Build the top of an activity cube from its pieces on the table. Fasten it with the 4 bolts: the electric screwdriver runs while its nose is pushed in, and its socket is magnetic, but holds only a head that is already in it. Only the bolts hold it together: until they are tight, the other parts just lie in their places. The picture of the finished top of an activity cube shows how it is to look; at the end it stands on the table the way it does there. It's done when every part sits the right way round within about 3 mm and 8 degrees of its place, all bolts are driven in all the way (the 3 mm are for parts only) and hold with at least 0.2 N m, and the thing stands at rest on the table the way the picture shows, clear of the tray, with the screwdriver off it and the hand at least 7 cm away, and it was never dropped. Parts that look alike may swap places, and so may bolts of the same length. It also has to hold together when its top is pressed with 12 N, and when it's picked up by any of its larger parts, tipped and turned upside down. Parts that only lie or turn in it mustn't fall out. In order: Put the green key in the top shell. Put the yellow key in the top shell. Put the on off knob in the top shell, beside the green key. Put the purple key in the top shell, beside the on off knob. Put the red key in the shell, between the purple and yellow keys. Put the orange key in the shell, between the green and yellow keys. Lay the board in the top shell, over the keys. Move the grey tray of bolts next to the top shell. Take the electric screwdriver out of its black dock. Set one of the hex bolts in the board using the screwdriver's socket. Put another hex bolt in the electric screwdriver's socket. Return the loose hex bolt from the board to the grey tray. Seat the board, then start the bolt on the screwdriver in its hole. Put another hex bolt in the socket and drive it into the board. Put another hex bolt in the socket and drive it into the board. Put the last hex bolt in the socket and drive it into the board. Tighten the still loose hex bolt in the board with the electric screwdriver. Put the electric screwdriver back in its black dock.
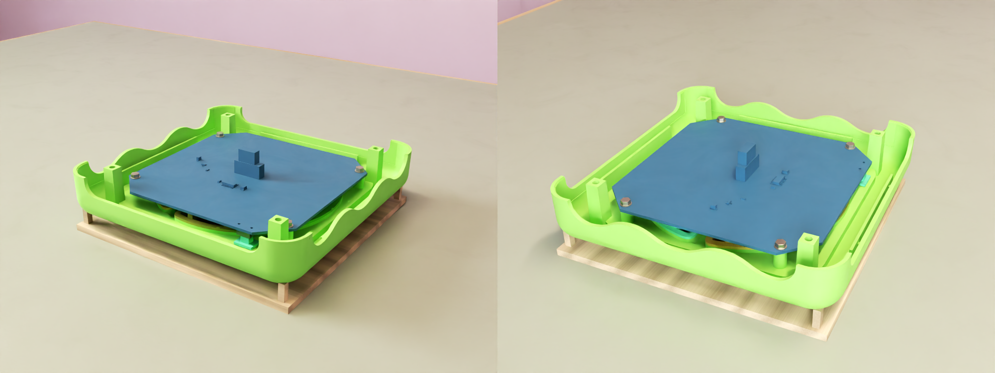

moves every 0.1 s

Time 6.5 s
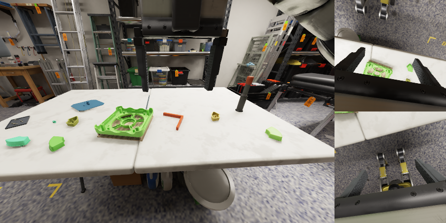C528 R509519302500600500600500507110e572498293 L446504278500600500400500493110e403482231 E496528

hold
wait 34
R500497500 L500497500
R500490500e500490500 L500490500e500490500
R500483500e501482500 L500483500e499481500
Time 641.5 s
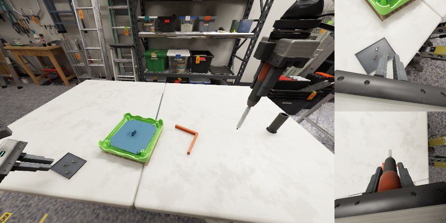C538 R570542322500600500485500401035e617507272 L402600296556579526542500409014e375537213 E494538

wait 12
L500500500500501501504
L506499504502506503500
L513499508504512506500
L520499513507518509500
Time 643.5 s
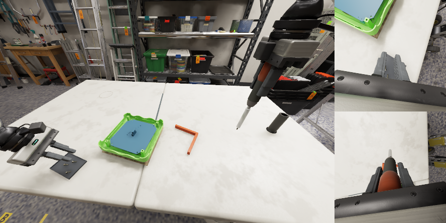C538 R570542322500600500485500401035e618508272 L416600306547587516493521403023e374538229 E494538

L528499520511527513500
L528499520510527513500e507496536
Re499503500 L528498520509527512500
L528498519508528511500e512495539
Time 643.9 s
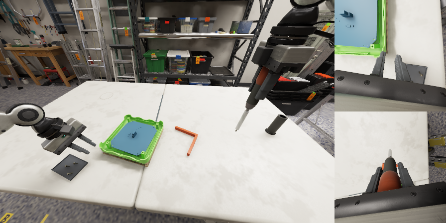C538 R569544322500600501485501401035e618508272 L429601315535593512449529419023e377539245 E494538

Re498504500 L528498519507529511500
L528497519506529510500e519491541
Re499503499 L528499518503529509500
L528496520503530509500e526491540
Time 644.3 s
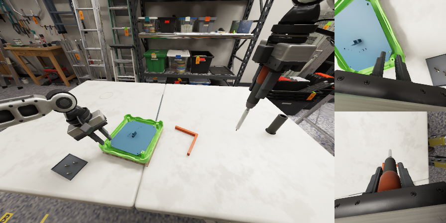C538 R569543322500600500485500401035e618508272 L441600324524597507416524452023e385536263 E494538

L527499518501530509500
L527496519502530509500
L527499519502530509500
L527499520502529509500
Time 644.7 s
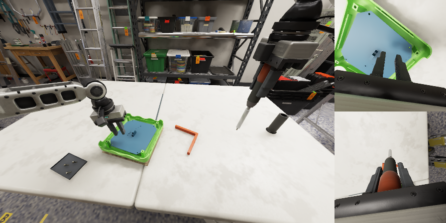C538 R570542322500600500485500401035e618508272 L453598332512599500401512496023e399533279 E494538

L526498519502528508500e536494527
L521498515502523507500
L515498510501516505500
L508499505501508502500
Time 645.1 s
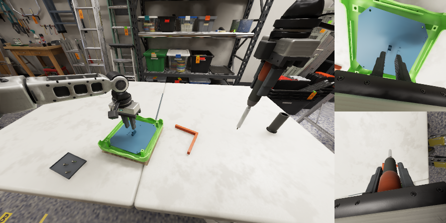C538 R570541322500600500485500401035e617507272 L462596339501600500405501531023e412530288 E494538

L502500502500503501500
hold
hold
hold
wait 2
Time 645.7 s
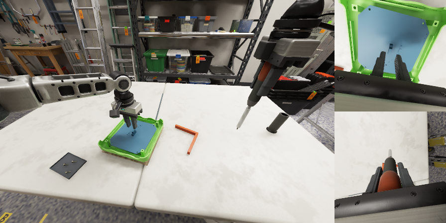C538 R570542322500600500485500401035e617507272 L463596339500600500406500533023e413530289 E494538

hold
hold
hold
hold
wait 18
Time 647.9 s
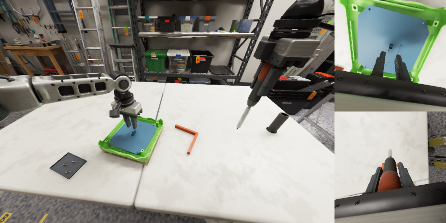C538 R570541322500600500485500401035e617507272 L463596339500600500406500533023e413530289 E494538

hold
hold
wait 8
L500501500
L500508499
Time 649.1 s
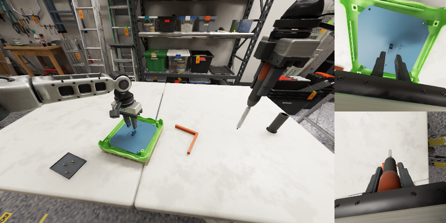C538 R570541322500600500485500401035e617508272 L463597339500600500406500533023e413531289 E494538

L500515499
L500517499
L500516500
L500513500
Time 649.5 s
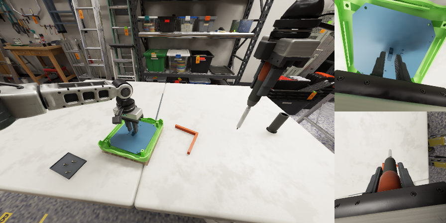C538 R570541322500600500485500401035e618507272 L463604339500600500406500533023e413534289 E494538

L500510499
L501506499
hold
hold
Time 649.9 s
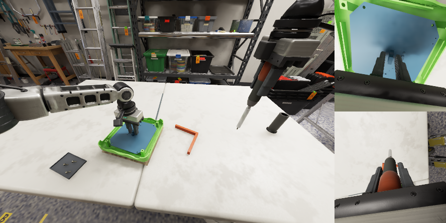C538 R570542322500600500485500401035e617507272 L463606339500600500406500533023e413536289 E494538

L500499500501499500477
hold
L499500500500500500500
hold
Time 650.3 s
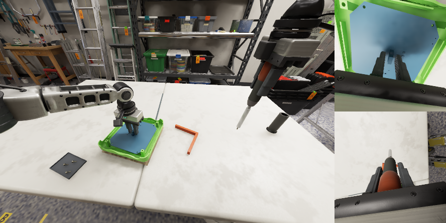C538 R570542322500600500485500401035e617507272 L463606339500600500406500533023e413536289 E494538

hold
hold
hold
hold
hold
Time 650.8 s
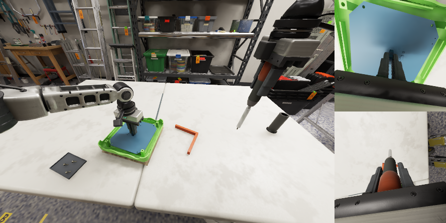C538 R570542322500600500485500401035e617507272 L463606339500600500406500533008e413536289 E494538

hold
hold
hold
hold
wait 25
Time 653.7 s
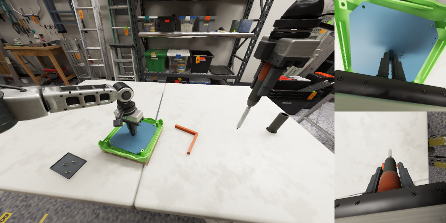C538 R570541322500600500485500401035e618507272 L463606339500600500406500533008e413536289 E494538

L500500501
L500500501500499500500
L500500501
L500500501500499500500
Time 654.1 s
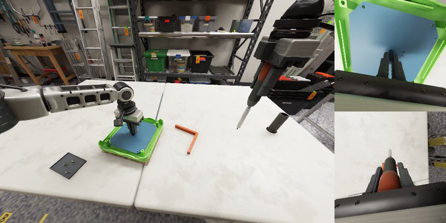C538 R570541322500600500485500401035e617507272 L463606339500600500405500532008e414536289 E494538

L500500501500498499500
L500500501
L500500501500499500500
L500500502500499500500
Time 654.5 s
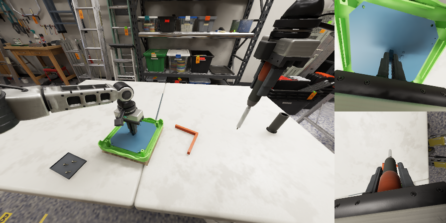C538 R570541322500600500485500401035e617507272 L463606340500600500405500530008e414536290 E494538

hold
L500500501500498499500
hold
L500500501500499500500
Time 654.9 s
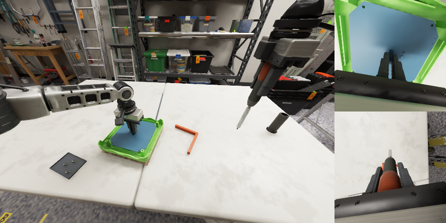C538 R570541322500600500485500401035e617507272 L463606340500600500404500528008e414536290 E494538

L500501501500499500500
hold
hold
hold
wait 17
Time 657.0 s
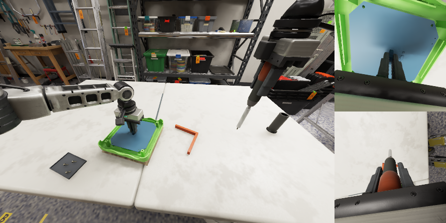C538 R570542322500600500485500401035e617508272 L463606341500600500404500527008e414536290 E494538

hold
hold
hold
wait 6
L500500499
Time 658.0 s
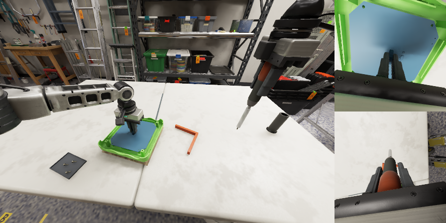C538 R570542322500600500485500401035e617508272 L463606341500600500404500527008e414536290 E494538

hold
L500500499
hold
hold
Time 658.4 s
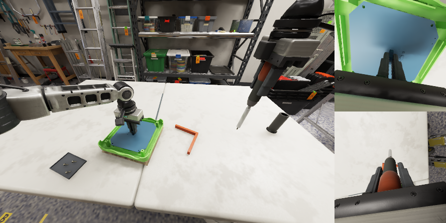C538 R570541322500600500485500401035e617507272 L463606340500600500404500527008e414536290 E494538

hold
hold
hold
hold
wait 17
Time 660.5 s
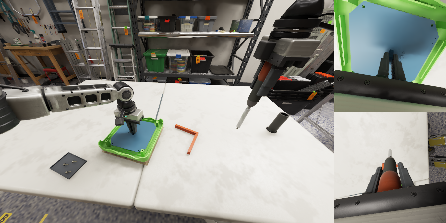C538 R570541322500600500485500401035e617507272 L463606340500600500404500527008e414536290 E494538

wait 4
L500500500500500499514
L500500500500500499512
L500500500500500500500
hold
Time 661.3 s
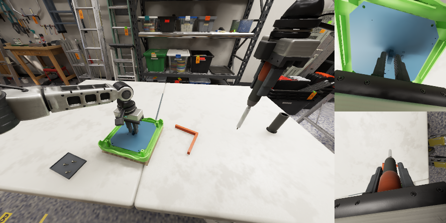C538 R570541322500600500485500401035e618507272 L463606340500600500404500527020e414536290 E494538

L500497500
L500487500
L500477499e498486499
L499474499
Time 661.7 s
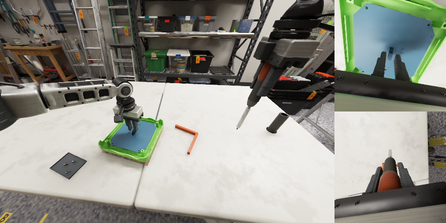C538 R570542322500600500485500401035e618508272 L463602340500600500404500527020e413534289 E494538

L500479500
L500489500
hold
hold
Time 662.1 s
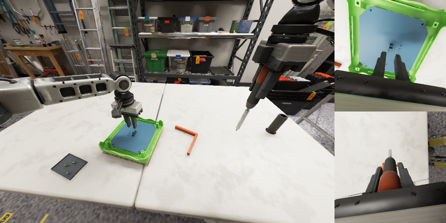C538 R570544322500600500485500401035e618508272 L463597340500600500404500527020e413532289 E494538

hold
hold
hold
hold
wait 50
